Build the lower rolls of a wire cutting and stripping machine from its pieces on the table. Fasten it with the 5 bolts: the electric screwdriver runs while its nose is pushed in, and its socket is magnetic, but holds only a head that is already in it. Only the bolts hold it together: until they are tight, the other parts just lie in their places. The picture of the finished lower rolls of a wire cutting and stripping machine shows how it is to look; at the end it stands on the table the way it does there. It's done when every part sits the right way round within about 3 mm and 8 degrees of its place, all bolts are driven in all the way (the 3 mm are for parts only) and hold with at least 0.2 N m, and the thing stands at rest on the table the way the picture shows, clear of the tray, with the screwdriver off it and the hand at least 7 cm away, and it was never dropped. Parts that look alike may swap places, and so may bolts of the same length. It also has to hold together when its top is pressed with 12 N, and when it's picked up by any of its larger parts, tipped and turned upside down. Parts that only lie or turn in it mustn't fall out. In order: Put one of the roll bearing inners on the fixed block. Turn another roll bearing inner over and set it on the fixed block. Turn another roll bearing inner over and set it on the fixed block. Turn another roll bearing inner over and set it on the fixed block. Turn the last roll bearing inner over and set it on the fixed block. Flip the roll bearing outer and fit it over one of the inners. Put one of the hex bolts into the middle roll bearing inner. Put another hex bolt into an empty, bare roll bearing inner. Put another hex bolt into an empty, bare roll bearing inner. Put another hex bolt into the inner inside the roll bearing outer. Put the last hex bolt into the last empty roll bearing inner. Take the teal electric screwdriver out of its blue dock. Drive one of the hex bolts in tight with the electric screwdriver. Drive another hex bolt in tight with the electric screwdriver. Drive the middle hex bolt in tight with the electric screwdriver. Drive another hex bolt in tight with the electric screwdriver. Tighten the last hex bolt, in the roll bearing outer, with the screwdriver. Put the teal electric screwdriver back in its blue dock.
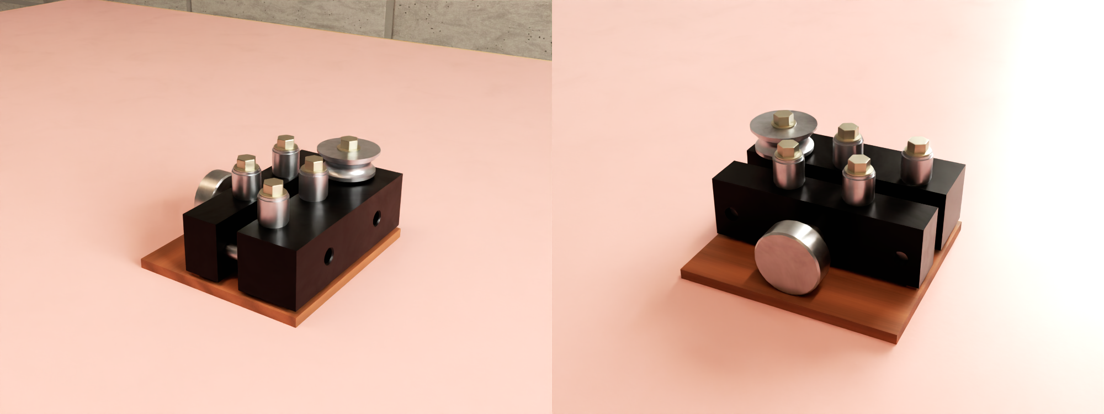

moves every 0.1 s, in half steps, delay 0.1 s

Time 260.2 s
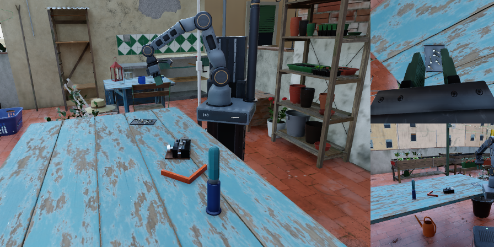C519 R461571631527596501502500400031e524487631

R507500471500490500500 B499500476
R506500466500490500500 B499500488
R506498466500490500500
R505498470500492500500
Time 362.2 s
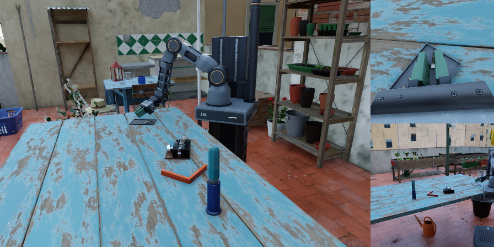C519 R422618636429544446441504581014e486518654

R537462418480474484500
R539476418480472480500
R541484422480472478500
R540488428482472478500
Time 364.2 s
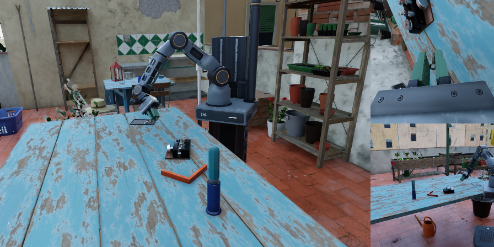C519 R459604569544557431431571514014e490510619

R530496449525472495500
R532496449526474497500
R529494451528476499500
R528494449530476501500
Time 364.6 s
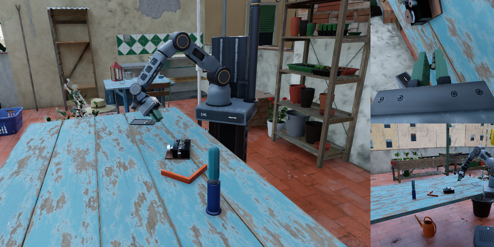C519 R466603559558567453430571514014e492511609

R528492447532476503500
R528494447531478507500
R526494444529480511500
R526496442529482515500
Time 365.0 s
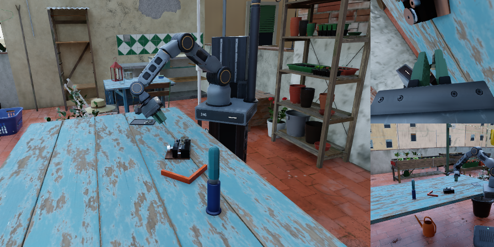C519 R471602548561577480425564517014e496513599

R526496442530484517500
R529494441528486521500
R529492439526486523500
R527492435523488527500
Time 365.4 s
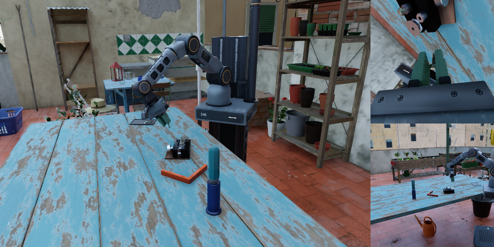C519 R477601536551586503415549520014e502515588

R527496433523490529500
R530504425521490530500
R532514423517492532500
R527528435513494528500
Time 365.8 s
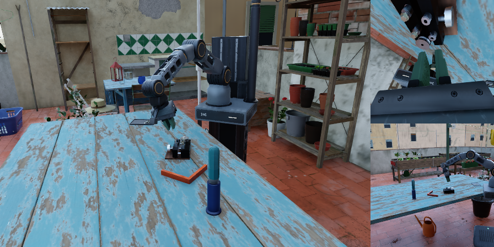C519 R483601521531593521406527519014e509521578

R519538452512498521500
R509538475509500513500
R503530490505500507500
R502516500
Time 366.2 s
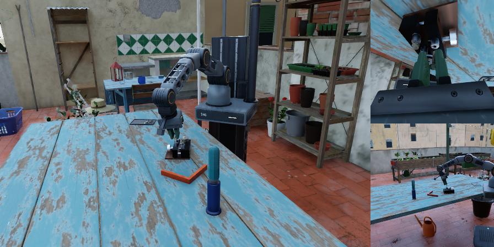C519 R486608512517594529403512519014e514530569

hold
hold
hold
hold
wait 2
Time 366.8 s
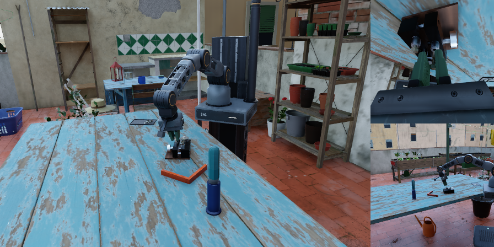C519 R486609513517594529403512519014e514531569

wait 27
R498502498
hold
R498504498
R500504500
R500506500
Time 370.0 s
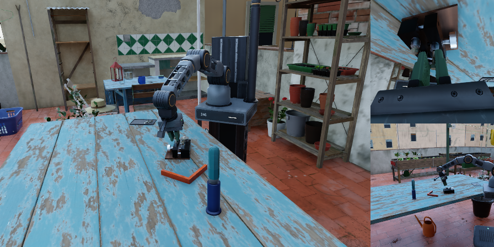C519 R486609512517594529403512519014e514532568

R500506500
R500508500
R500508502
R500510502
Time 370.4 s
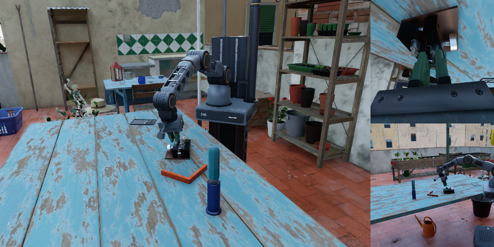C519 R486611512517594529403512519014e514533568

R500512502
R500512500
R500512500
R500512500
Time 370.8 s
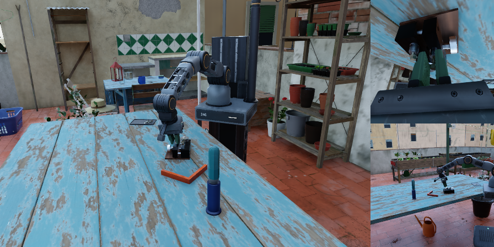C519 R486613512517594529403512519014e514533568

R500510500
R500508500
R500506500
R500504500
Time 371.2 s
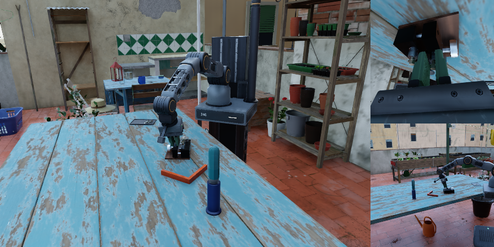C519 R486615512517594529403512519014e513535567

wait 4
R500502500500500500515
R500502500502500500506
hold
R500502500500500500500
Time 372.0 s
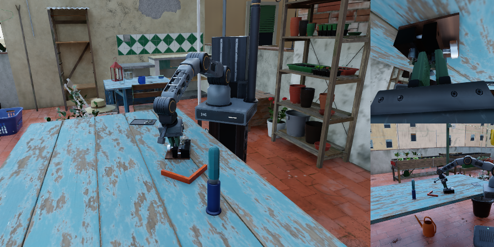C519 R486616512517594529403512519014e513535567

hold
hold
hold
hold
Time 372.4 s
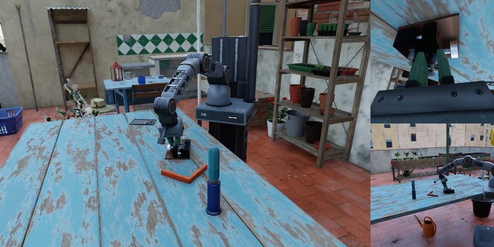C519 R486616512517594529403512519020e513535567

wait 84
R500498500
R500486500
R500466502
R492448517498502502500
R482440540494506503500
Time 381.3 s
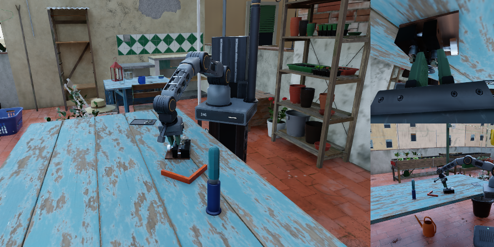C519 R486613512517594529403512519020e514534568

R471452565491508505500
R465472583489508507503
R462492590489508509500
R459502596487510509500
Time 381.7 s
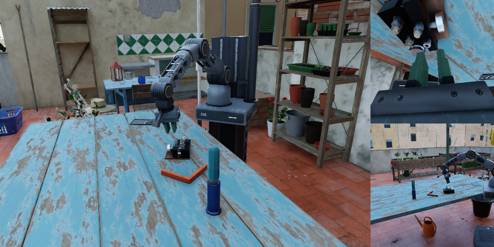C519 R481604524515596523403510523020e513518577

R457506596487512509500
R456510594487512509503
R456508594485512510495
R456506594485512510500
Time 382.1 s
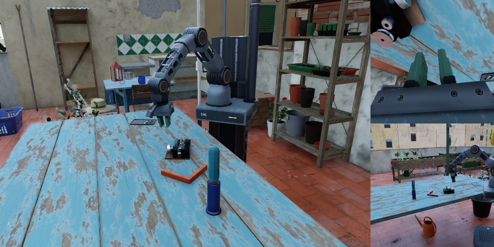C519 R472605544510599512405506530023e511506590

R456506592485512510500
R456508592485512510500
R458510594485512512500
R457510598485512512500
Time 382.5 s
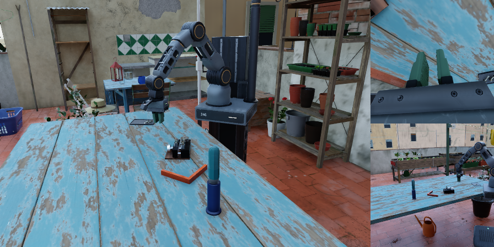C519 R463606563504600500407504537018e510499603

R457508596485512512500
R457506596485512510500
R459504596485512510500
R458504594485512510500
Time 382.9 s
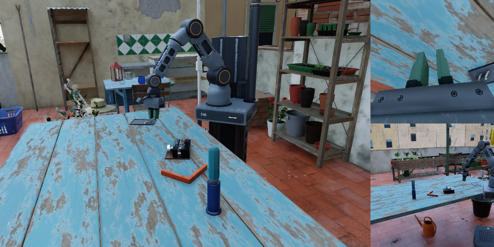C519 R454608583495599488411501545018e508496614

R458508594485512510500
R458512592485512510500
R458514592487512511500
R458512594487510511500
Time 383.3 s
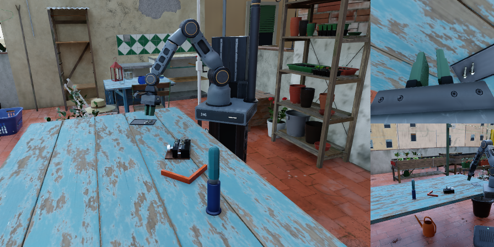C519 R445610602487596477415501553018e505496625

R458516594489508509500
R458520594489508509500
R464530577491508507500
R474542556493506505500
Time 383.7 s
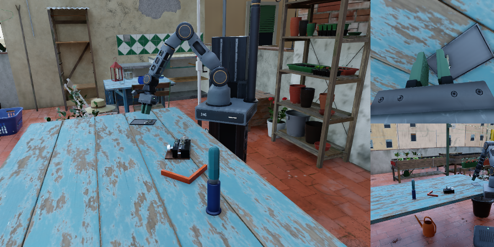C519 R436613622479593469419501558018e499500635

R485544529496504504500
R495534512
R500520502
R500508498
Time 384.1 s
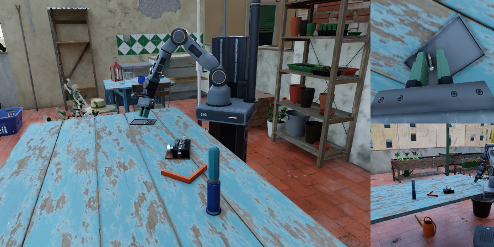C519 R433621630475591466421501561018e492506640

hold
hold
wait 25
R502502500500500500492
R504504498
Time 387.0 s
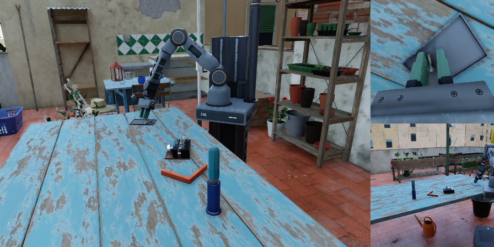C519 R433622629475591466421501561018e492507640

R504508496
R505508494
R505510494
R505508494
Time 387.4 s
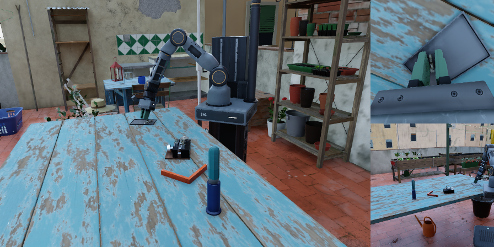C519 R433623629475591466421501561009e491507640

R504508496
R502510498
R502510500
R500510500
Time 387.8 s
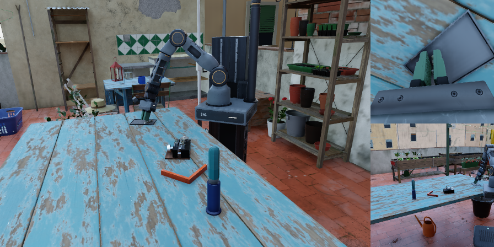C519 R434625628475591466421501561009e491508640

R500510500
R498508498
R498506498
R500504500
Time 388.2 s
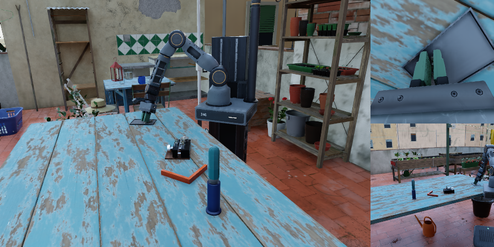C519 R434627628475591466421501561009e489509640

R502504500
R502504500
R502504500
R500504500
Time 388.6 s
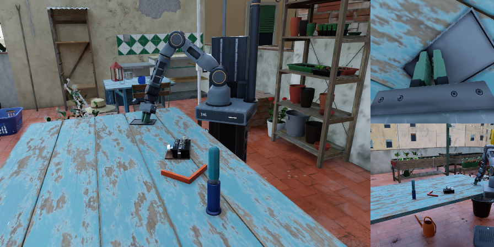C519 R434628628475591466421501561009e489510640

R500500500
hold
hold
hold
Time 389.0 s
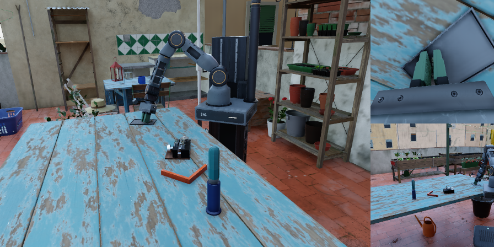C519 R434628628475591466421501561009e489510640

hold
hold
hold
R500500500500500500491
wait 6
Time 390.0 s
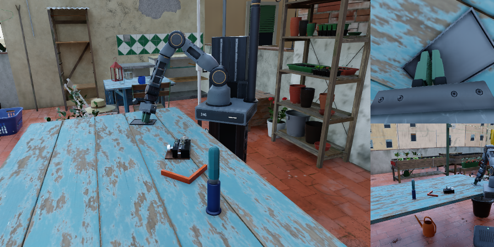C519 R434628628475591466421501561005e489510640

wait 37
R500500502
R497496510
R494496517
R494498515
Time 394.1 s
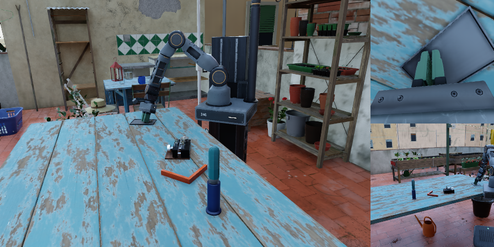C519 R434628629475591466421501561005e489510640

R495504508500500500515
R498504502500500500512
hold
R500500500
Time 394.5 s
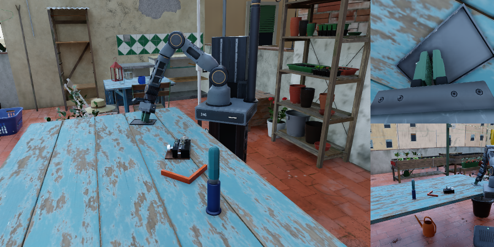C519 R433628631475591466421501561012e489510642

hold
hold
R500498500
R500490500
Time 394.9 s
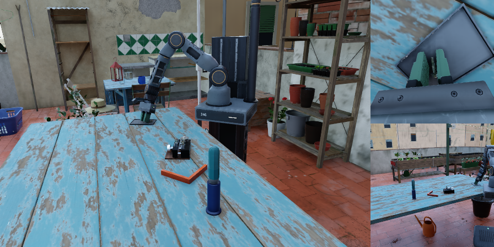C519 R433628631475591466421501561017e489510642

R500482500
R502482502493500505500
R502488504487498511500
R501492506480500516500
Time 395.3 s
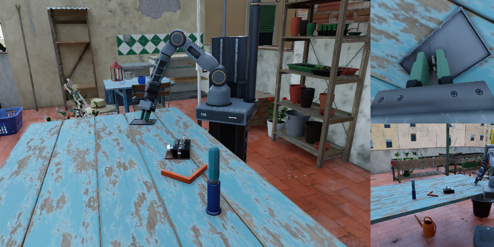C519 R433625631473589463421501561017e490508642

R501492506476500518500
R501492508472500521500
R503492510471500523500
R503492510471500523500
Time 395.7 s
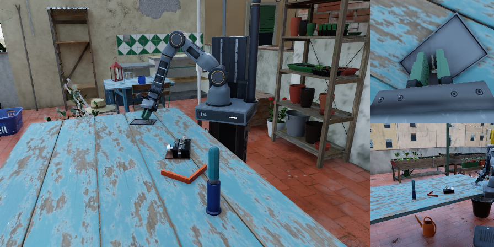C519 R434623632462577448421501561017e490510647

R503490510471500523500
R503490510471500523500
R503490508472500521500
R503492506476500518500
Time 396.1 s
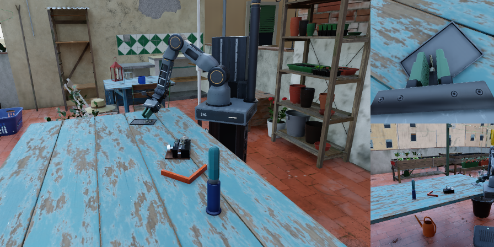C519 R434621635450557435421500561017e489514655

R501494506482500514500
R502498502491500509500
R500498500496500504500
hold
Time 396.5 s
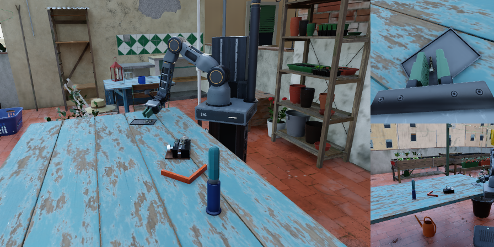C519 R435620636446545429421500561017e488518659

R500500500
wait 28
R500500500500500500504
R502502498
R504506496
R504508496
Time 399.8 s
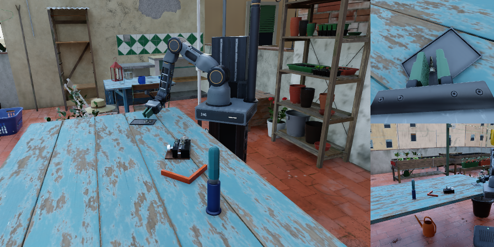C519 R435620635446545429421501561017e488518660

R504508496
R504508496500500500497
R504508496
R502508498
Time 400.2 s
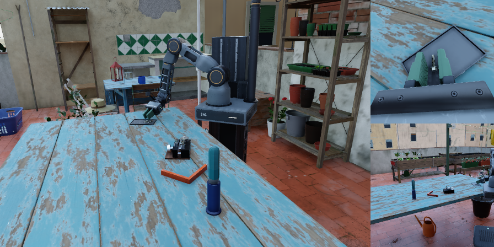C519 R436622635446545429421501561021e487519660

R502510500500500500507
R500510500
R500510500
R500508500
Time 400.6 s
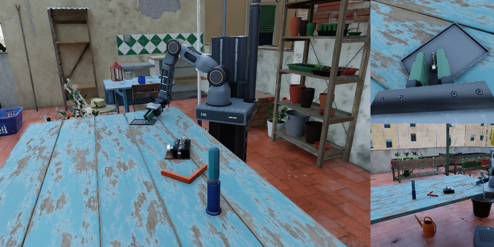C519 R436624635446545429421501561018e486521660

R500508500
R500506502
R500506500
hold
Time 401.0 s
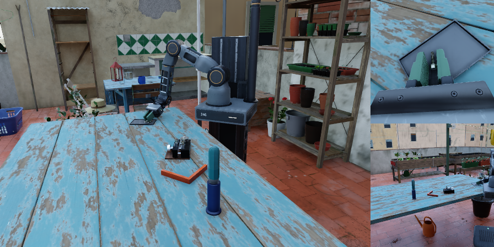C519 R436626635446545429421501561018e485522660

R500504500
R500500500
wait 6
R500500500500500500490
hold
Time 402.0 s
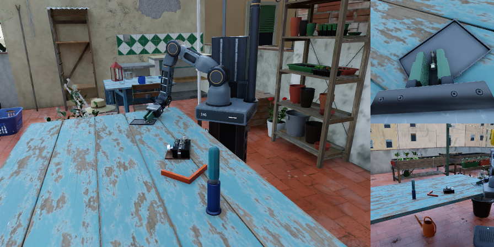C519 R436626635446545429421501561018e485522660

hold
hold
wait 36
R500496500
R500478498
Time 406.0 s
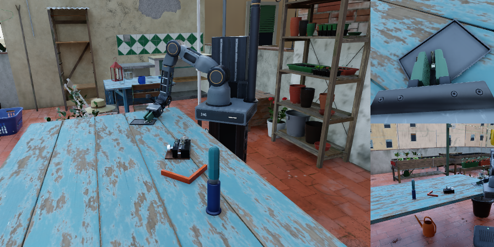C519 R436626635446545429421501561014e485522660

R505458490500496500500
R520444468501486494500
R534444445499476488500
R542458430500468484500
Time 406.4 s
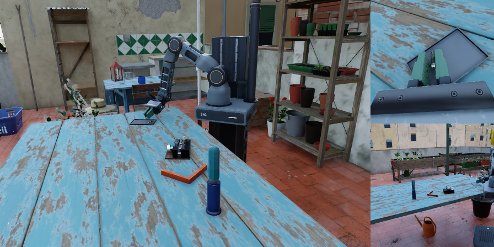C519 R438619632450546427418502558014e489516658

R544472426500466480500
R544484426502466478500
R544488430504466480500
R543492434508466481500
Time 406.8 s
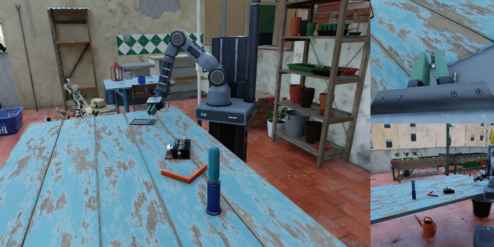C519 R447612617474552419408513538014e492508649

R543492438510466483500
R540492442512466483500
R536492446516466486500
R534492449517466488500
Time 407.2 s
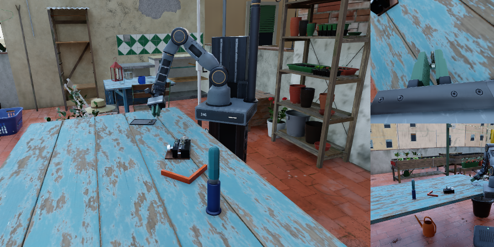C519 R456610604501559420404523516014e493505640

R535494452519468490500
R535494452519468490500
R533494451521468492500
R531494451523468494500
